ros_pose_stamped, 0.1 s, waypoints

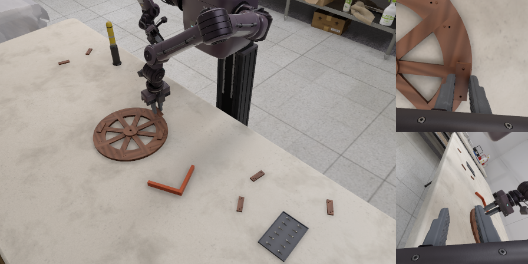R 134 -264 892, 24 96 -16, 50 2 87, 35. L 411 9 825, -6 -12 -99, -99 12 4, 19. Base. Camera 1026 895 1739, -49 -51 -70, -71 70 -1
right_pose: {position: {x: 0.1337, y: -0.2639, z: 0.8921}, orientation: {x: -0.276, y: -0.711, z: -0.641, w: 0.081}}
right_gripper: {position: 0.0354}
left_pose: {position: {x: 0.4113, y: 0.0087, z: 0.8255}, orientation: {x: 0.664, y: -0.745, z: 0.025, w: 0.061}}
left_gripper: {position: 0.0185}
base: {forward: 0.0000, left: 0.0000, turn_left: 0.000}

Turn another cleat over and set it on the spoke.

right_pose: {position: {x: 0.0928, y: -0.4058, z: 0.8821}, orientation: {x: -0.277, y: -0.816, z: -0.506, w: -0.041}}
left_pose: {position: {x: 0.4169, y: 0.0088, z: 0.7915}, orientation: {x: 0.650, y: -0.760, z: -0.001, w: 0.001}}
left_gripper: {position: 0.0000}
